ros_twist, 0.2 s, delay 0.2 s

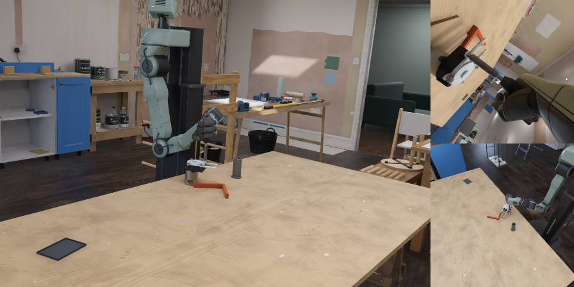R 269 437 222, 98 -17 -5, 17 98 -4, 0, tips 44 75 124, 27 47 79, 7 46 79, -13 43 72. Base. Camera 1710 1706 615, -76 -61 -22, -63 77 7

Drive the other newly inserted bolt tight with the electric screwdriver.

twist: {linear: {x: 0.000, y: -0.002, z: 0.005}, angular: {x: 0.00, y: 0.00, z: 0.00}}
gripper: {position: 0.000}
thumb: {thumb_x: 0.000, thumb_y: 0.000, thumb_z: 0.000}
index: {index_x: -0.007, index_y: 0.000, index_z: 0.000}
middle: {middle_x: 0.000, middle_y: 0.000, middle_z: 0.000}
ring: {ring_x: 0.000, ring_y: 0.000, ring_z: 0.000}
cmd_vel: {linear: {x: 0.000, y: 0.000}, angular: {z: 0.00}}
